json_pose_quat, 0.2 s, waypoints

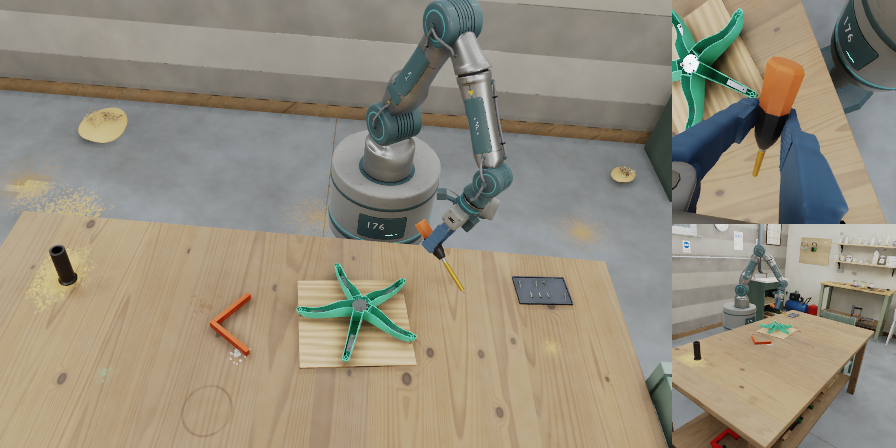R 368 128 136, -2 -39 -92, -78 58 -23, 31. Base. Camera 1503 -129 1283, -71 -1 -70, -6 100 6
{"arm": {"position": [0.368, 0.128, 0.136], "rotation": [0.094, 0.424, -0.883, 0.177], "gripper": 0.031}, "base": [0.000, 0.000, 0.000]}

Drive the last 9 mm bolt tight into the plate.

{"arm": {"position": [0.402, 0.058, 0.167], "rotation": [0.137, 0.506, -0.804, 0.280], "gripper": 0.022}, "base": [0.000, 0.001, 0.000]}
